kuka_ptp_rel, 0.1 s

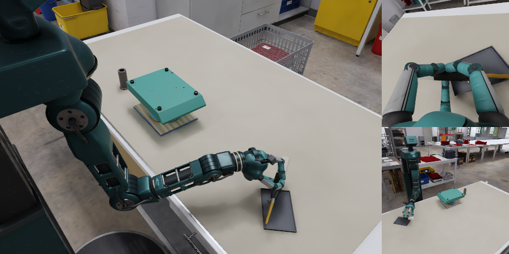R joints 28 4 108 12 -20 141, 548 -280 73, 60 -60 -53, -71 -9 -70, 16, tips 0 -8 143, 6 4 144, -29 16 153. Torso joints 546. Base. Camera -33 -556 813, 46 59 -67, 79 -61 1

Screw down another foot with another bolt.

PTP_REL {A1 0.07, A2 -0.05, A3 0.06, A4 0.18, A5 -0.03, A6 -0.16}
GRIP(1.0)
